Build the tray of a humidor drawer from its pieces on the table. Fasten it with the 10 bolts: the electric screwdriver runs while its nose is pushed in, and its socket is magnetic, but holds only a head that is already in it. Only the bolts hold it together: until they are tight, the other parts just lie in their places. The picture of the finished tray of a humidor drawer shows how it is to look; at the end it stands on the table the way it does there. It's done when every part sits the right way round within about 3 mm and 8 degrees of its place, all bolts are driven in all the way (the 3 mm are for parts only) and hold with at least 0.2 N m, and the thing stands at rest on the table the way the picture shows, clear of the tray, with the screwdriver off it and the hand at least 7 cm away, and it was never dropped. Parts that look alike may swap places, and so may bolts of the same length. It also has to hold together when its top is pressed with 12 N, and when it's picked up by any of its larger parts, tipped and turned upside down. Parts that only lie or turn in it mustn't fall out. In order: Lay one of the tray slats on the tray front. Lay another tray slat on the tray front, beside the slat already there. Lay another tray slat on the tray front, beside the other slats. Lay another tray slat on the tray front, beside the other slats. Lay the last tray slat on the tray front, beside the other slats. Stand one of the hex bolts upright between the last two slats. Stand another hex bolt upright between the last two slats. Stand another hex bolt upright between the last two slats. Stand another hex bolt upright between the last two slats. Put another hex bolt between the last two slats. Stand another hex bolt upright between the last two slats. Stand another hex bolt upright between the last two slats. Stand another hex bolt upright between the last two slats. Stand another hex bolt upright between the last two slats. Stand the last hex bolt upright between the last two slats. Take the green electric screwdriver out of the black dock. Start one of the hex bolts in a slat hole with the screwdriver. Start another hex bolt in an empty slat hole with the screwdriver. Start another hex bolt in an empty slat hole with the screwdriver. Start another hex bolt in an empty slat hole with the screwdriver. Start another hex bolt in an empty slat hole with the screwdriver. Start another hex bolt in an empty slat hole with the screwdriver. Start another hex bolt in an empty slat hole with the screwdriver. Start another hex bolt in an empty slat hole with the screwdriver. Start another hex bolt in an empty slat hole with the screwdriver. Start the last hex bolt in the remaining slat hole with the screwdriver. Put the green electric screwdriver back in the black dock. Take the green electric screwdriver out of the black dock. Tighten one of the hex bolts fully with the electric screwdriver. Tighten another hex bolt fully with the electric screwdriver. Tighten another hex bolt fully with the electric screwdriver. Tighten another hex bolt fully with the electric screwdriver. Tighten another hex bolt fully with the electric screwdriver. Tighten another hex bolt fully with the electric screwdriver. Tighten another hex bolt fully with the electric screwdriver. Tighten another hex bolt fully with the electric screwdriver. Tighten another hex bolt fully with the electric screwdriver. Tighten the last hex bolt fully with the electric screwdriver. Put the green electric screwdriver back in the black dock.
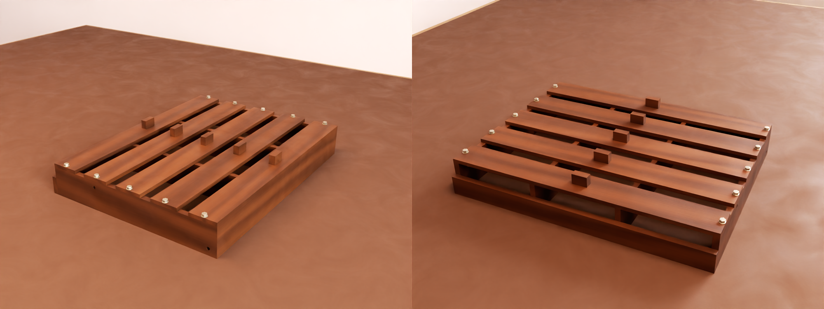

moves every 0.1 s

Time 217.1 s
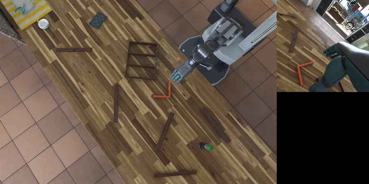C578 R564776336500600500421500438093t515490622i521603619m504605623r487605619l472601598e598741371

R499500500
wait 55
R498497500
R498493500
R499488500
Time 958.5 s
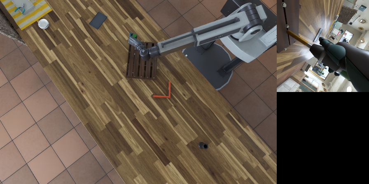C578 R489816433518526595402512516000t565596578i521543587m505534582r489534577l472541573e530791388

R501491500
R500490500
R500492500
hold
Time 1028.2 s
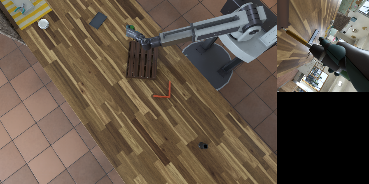C578 R482813448502526597401512499000t565596578i521543587m505534582r489534577l472541573e532787404

R500502499
hold
R500501499
hold
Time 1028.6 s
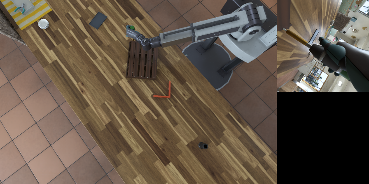C578 R482813448502526597401512499000t565596578i521543587m505534582r489534577l472541573e532788404

hold
R500500500
hold
hold
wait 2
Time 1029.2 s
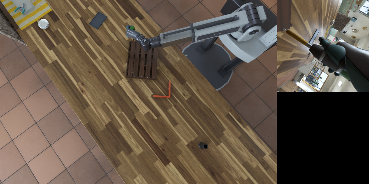C578 R482814448502526597401512499000t565596578i521543587m505534582r489534577l472541573e532788404

hold
hold
hold
hold
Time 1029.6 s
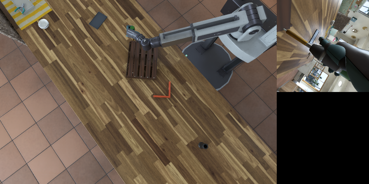C578 R482814448502526597401512499000t565596578i521543587m505534582r489534577l472541573e532788404

R498500499
R496500499
R496500499
R496500499
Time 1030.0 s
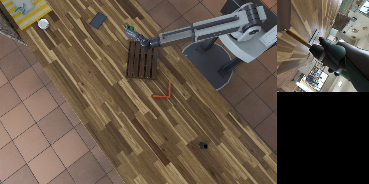C578 R481814447502526597401512499000t565596578i521543587m505534582r489534577l472541573e531788404

R496500499
R496500499
R497500499
hold
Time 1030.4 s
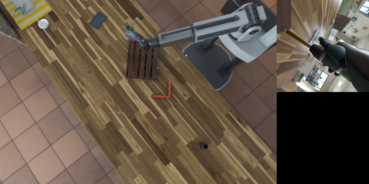C578 R480814447502526597401512499000t565596578i521543587m505534582r489534577l472541573e530789403

hold
hold
hold
hold
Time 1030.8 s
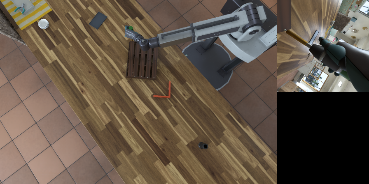C578 R480814447502526597401512499000t565596578i521543587m505534582r489534577l472541573e530789403

hold
hold
hold
hold
hold
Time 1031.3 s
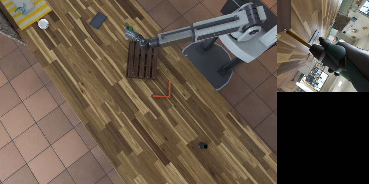C578 R480814447502526597401512499000t565596578i521543587m505534582r489534577l472541573e530789403

hold
hold
hold
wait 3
R499501499
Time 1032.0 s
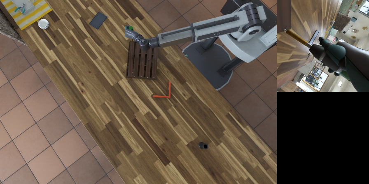C578 R480814447502526597401512499000t565596578i521543587m505534582r489534577l472541573e530789403

R499502499
R499502499
hold
hold
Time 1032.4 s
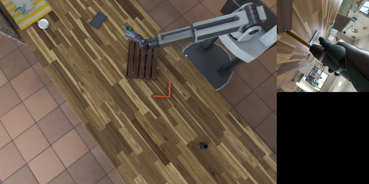C578 R479815447502526597401512499000t565596578i521543587m505534582r489534577l472541573e529790403

hold
hold
hold
hold
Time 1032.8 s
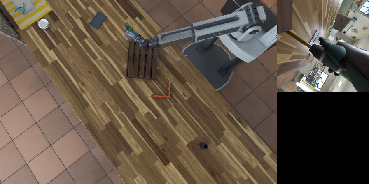C578 R479815447502526597401512499000t565596578i521543587m505534582r489534577l472541573e529790403

hold
hold
hold
hold
hold
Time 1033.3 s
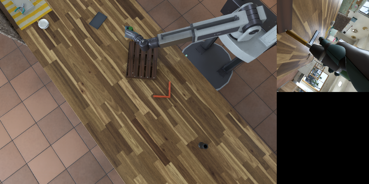C578 R479815447502526597401512499000t565596578i521543587m505534582r489534577l472541573e529790403

hold
hold
hold
hold
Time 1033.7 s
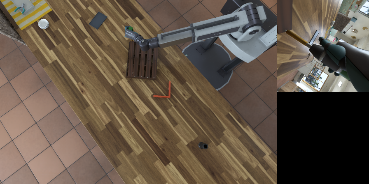C578 R479815447502526597401512499000t565596578i521543587m505534582r489534577l472541573e529790403

hold
R500500500
R499501500
R499503501
R499504501
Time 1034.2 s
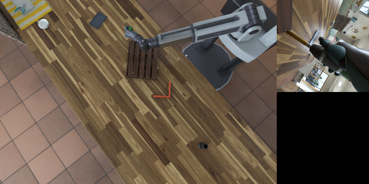C578 R479816447502526596401512499000t565596578i521543587m505534582r489534577l472541573e529790404

R499505501
hold
hold
hold
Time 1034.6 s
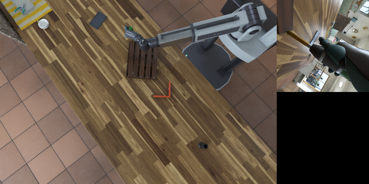C578 R479816448502527596401512499000t565596578i521543587m505534582r489534577l472541573e529790404

R500503500
hold
hold
hold
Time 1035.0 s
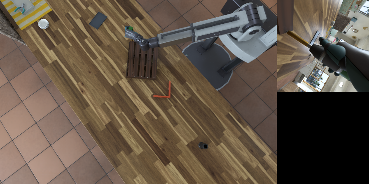C578 R479816448502528596401512499000t565596578i521543587m505534582r489534577l472541573e529790404

R499502500
hold
hold
hold
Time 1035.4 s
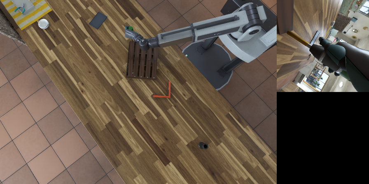C578 R479816448502528596401512499000t565596578i521543587m505534582r489534577l472541573e529790404

hold
hold
hold
R500501500
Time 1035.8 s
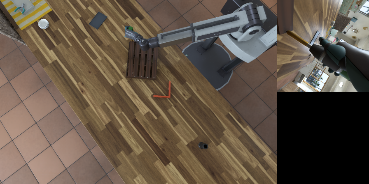C578 R479816448502527596401512499000t565596578i521543587m505534582r489534577l472541573e529790404

R500500499
R500499498
R500498498
hold
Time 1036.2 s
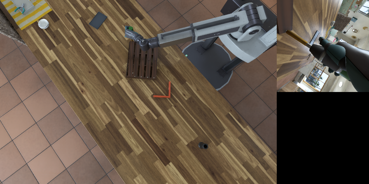C578 R479816447502527596401512499000t565596578i521543587m505534582r489534577l472541573e529790404

hold
hold
hold
hold
